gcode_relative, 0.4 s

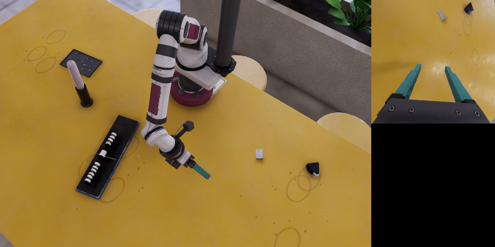R 291 253 852, -28 45 -85, 19 89 41, 64. Camera 673 495 1875, -41 -32 -85, -62 79 0

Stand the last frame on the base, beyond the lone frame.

G91 G1 X-49.9 Y75.0 Z-4.5 A3.0 B10.1 C-6.9 S63.7
